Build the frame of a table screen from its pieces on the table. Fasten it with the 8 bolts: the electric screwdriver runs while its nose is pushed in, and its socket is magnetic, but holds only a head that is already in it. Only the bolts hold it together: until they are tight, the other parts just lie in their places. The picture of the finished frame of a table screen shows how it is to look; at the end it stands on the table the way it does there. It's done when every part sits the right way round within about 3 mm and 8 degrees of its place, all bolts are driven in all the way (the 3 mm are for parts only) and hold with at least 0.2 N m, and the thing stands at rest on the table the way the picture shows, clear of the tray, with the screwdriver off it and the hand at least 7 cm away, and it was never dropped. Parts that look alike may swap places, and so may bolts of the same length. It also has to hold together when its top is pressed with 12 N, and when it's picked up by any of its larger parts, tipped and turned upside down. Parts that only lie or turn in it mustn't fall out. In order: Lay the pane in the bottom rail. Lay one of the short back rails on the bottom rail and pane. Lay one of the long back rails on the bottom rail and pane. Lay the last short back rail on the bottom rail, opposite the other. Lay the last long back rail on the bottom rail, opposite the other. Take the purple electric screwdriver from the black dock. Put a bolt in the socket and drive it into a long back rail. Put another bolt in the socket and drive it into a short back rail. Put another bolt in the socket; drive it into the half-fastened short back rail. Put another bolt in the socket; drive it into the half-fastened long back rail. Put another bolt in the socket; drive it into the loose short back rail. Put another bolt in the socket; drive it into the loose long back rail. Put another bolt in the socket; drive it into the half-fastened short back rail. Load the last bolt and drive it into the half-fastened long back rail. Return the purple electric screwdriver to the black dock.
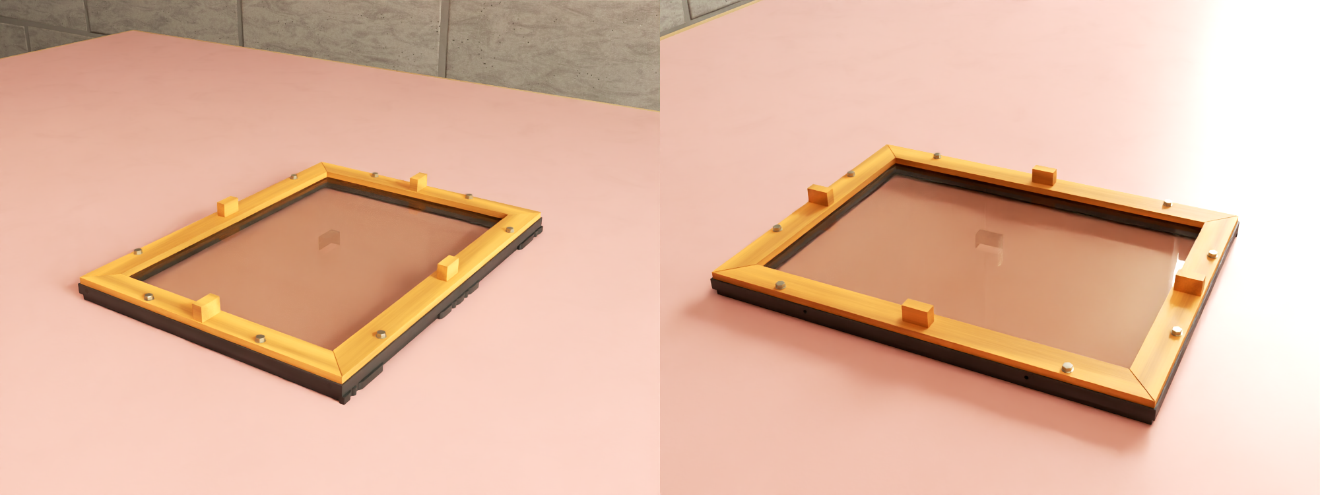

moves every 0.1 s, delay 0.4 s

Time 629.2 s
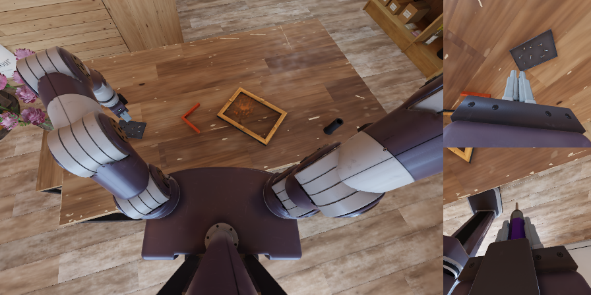C568 R607636302500600499599500516031e564531276 L394671356501600500428501569006e421565315 E500568

L489537509502490499500
L490530508502492499500
L493521505502494500500
L496513502
L498505501501499501500
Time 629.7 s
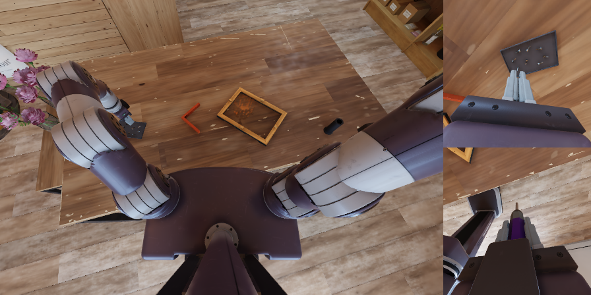C568 R607636302500600499599500516031e564531276 L389688361503600502418501558006e415579321 E500568

L499500500501499500500
hold
hold
hold
hold
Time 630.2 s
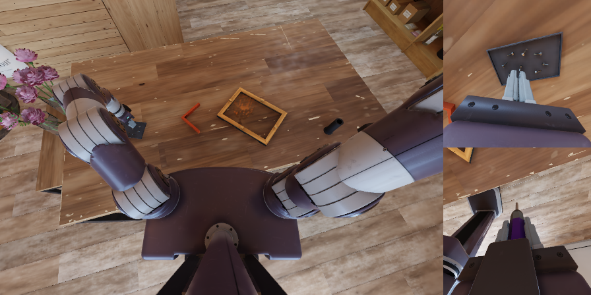C568 R607636302500600499599500516031e564531276 L386698363503600504414501550006e412590323 E500568

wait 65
L500501500
L500504500500501501500
L499507501
L499510502500502500500
L499511501499502500500
L500510500
L500506500500501501500
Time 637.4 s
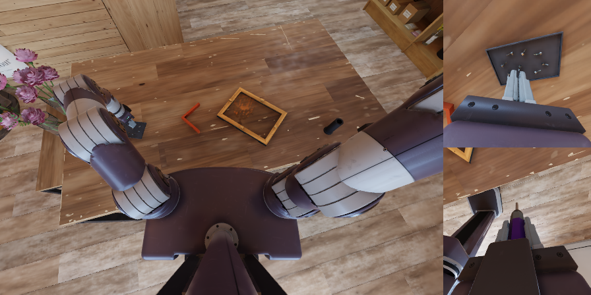C568 R607636302500600499599500516031e564531276 L386699364503600504414500550006e412590323 E500568

L500502500
hold
hold
L500500499500500500494
hold
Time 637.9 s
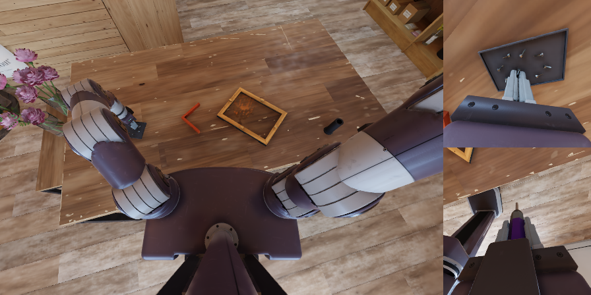C568 R607636302500600499599500516031e564531276 L385704364503600503415501552006e412596325 E500568

hold
hold
hold
hold
hold
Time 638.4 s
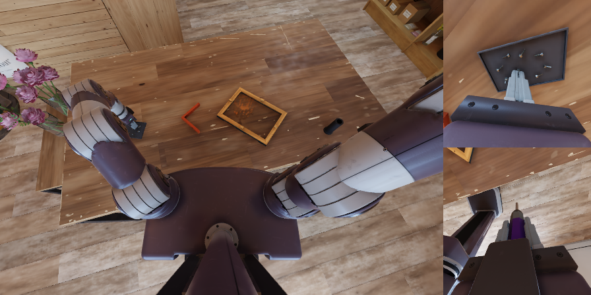C568 R607636302500600499599500516031e564531276 L385705365502600503415500553001e411596325 E500568

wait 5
R498498499 L500499499
R494499500500500501500 L500496499
R488500503500501502500 L501492499
R480501506500501504500 L503488498500498499500
R471501509500501505500e495496502 L507484496498495498500
R464502511500501506500 L516480493496490497500
R460503512500502508500 L525479489493484496500
R458504513500502509500 L536481485491479495500
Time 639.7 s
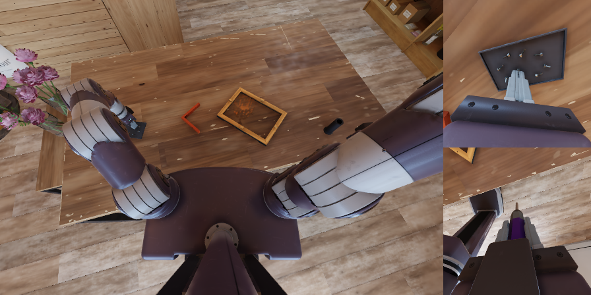C568 R605636303499600499599501515031e563531276 L385703364502600503415500553001e412594325 E500568

R458504513500502508500 L542482484489475494500
R458504513500502508500e497498507 L545485484488473493500
R457504514501502509500 L547487483488472492500e515490501
R457504514501502509500e498501510 L547488483488472492500
R457503514500502508490 L547489483488472492500
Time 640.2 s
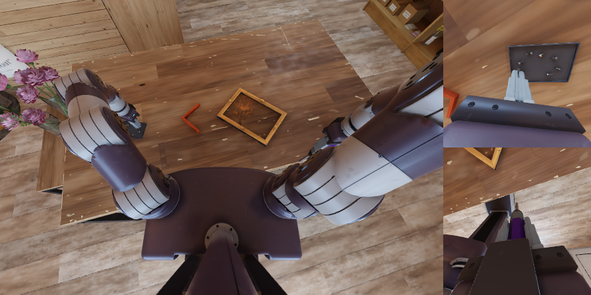C568 R586639309488599498598512513031e560531278 L396695360508600496405509531001e417585324 E500568

R457502514500502508490 L546489484488472492500
R457503513500502509490 L546493483488472492500
R457502514500502509490 L546494483488472493500
R457502514500502509500 L546496483488472493500
R457503514500502509500 L546498484488472492500
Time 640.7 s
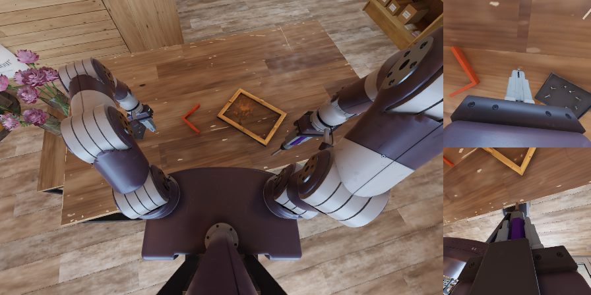C568 R563644317475597498596525509031e557532282 L420689352525595483405521478001e424579325 E500568

R457503514500502509500 L546500485488471492500
R457502515501502508500 L547502485489471492500
R457502514500502508500 L547503485489472492500
R458502513500502509500 L547503486489472493500
R460502513500502508500 L545504488489472493500
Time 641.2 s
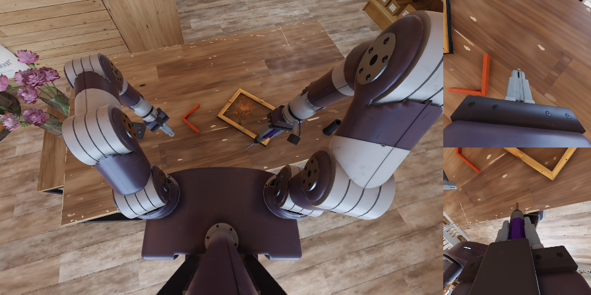C568 R539646325462592498592538506031e554534290 L445687344546587481432521430001e430576325 E500568

R465501512500502507500e489507517 L539505490490476494500
R471500510500502507500 L530505491492480495500
R481499507 L521504493495486496500
R489499503501501503500 L512502494498491497500
L505500496499496499500
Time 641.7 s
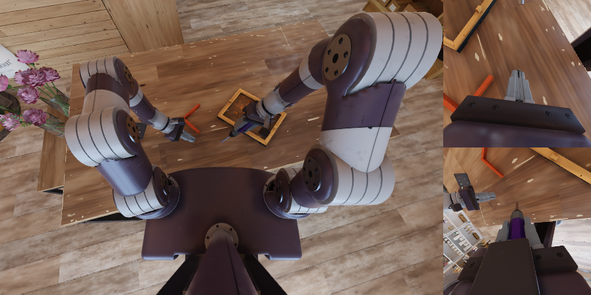C568 R517649333450587499587550502031e548539298 L469689337563577492478508403001e438578324 E500568

R499498499500500501500
hold
hold
hold
hold
